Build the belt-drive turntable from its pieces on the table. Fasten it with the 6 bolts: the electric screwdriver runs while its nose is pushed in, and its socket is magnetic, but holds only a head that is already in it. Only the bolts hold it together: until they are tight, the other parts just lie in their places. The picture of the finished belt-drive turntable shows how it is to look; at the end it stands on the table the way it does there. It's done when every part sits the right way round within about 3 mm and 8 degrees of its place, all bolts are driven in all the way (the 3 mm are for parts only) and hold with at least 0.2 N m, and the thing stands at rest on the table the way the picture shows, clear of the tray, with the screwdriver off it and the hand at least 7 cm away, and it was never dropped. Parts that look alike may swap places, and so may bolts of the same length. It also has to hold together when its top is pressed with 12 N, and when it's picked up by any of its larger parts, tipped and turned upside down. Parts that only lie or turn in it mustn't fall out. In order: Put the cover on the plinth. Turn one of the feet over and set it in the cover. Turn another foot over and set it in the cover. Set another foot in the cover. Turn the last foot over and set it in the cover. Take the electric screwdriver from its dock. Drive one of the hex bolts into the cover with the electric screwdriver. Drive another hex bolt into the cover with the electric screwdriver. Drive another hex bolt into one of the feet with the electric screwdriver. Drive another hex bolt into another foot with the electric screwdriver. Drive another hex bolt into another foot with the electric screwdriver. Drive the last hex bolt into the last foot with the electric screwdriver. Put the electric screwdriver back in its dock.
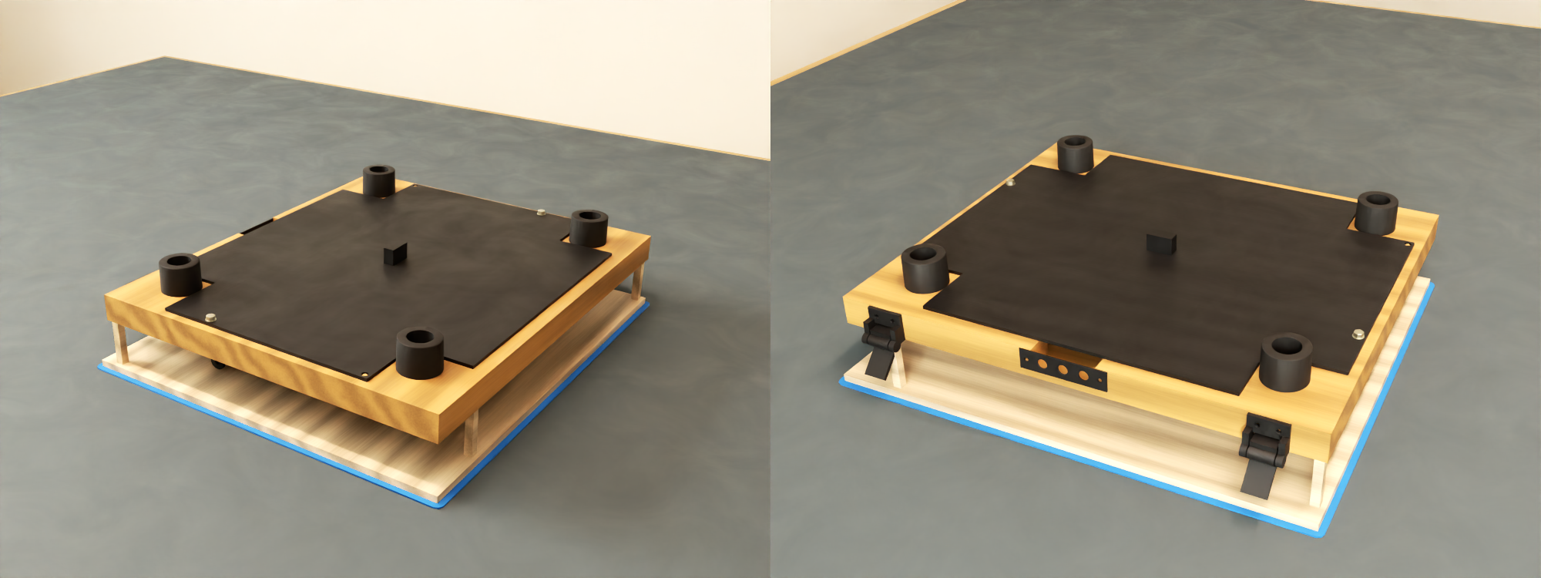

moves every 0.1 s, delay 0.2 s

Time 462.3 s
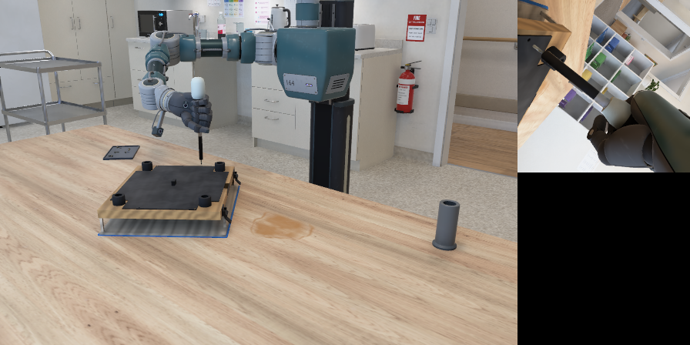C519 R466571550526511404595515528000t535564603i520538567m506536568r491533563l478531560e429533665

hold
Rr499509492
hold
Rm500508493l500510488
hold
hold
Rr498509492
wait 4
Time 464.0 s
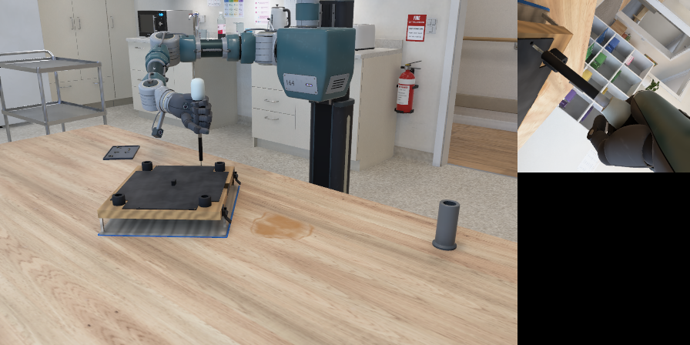C519 R466572550526511404595514528000t535564603i520538567m506536567r491533563l478531560e429534665

hold
hold
hold
hold
hold
hold
Rm500508493
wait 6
R502500500
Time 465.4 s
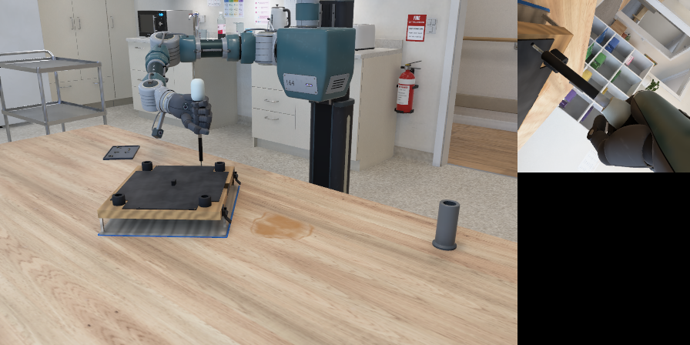C519 R466572550526511404595514528000t535564603i520538567m505536567r491533563l478531560e429534665

R502501500
R502502501
hold
hold
hold
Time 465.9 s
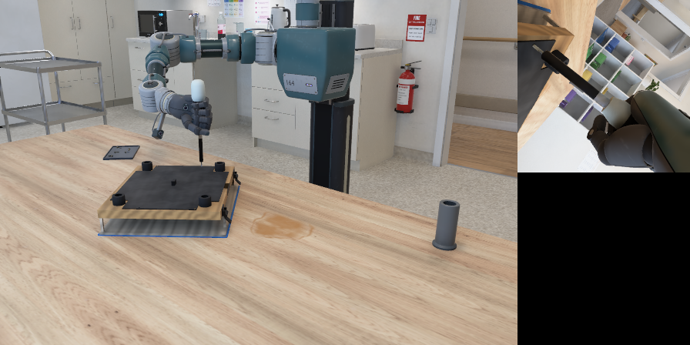C519 R466573550526511404595514528000t535564603i520538567m505536567r491533563l478531560e429534665

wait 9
Rr500509491
hold
hold
hold
Rr499509492
R501500500
hold
R502500500l500510488
R502500499
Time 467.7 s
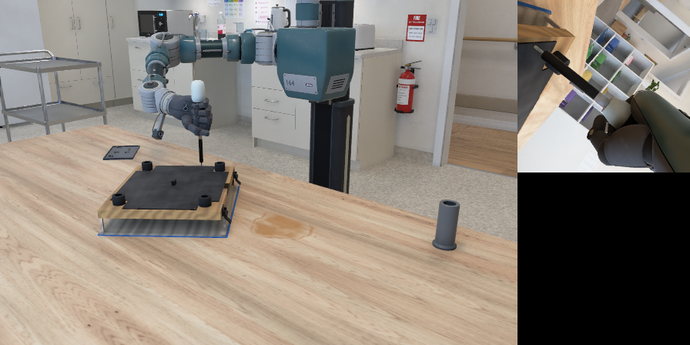C519 R466573550526511404595514528000t535564603i520538567m505536567r491533563l478531560e429534665

R502501499m500508494r498509492e501498497
R502502500
R502502500i501508489
hold
